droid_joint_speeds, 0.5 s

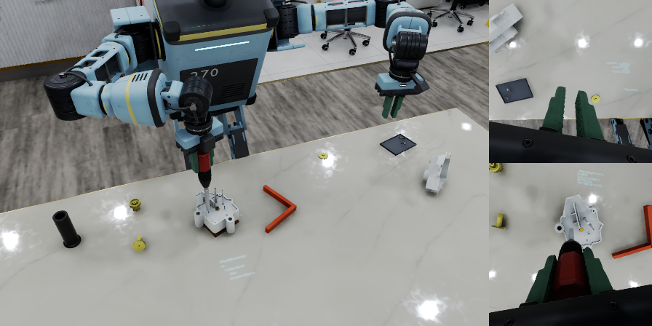R joints 118 38 -87 106 95 -94 49, 477 -160 238, -2 0 -100, -32 95 1, 33. L joints 139 68 -108 101 -80 93 18, 477 410 269, 0 0 -100, -24 -97 0, 15. Torso joints 429. Camera 1219 -309 910, -70 25 -67, 34 94 0

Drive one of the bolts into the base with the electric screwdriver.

[0.00, 0.01, 0.00, 0.01, 0.00, 0.00, 0.01, 0.81, 0.00, 0.00, 0.00, 0.00, 0.00, 0.00, 0.00, 0.86, 0.000]
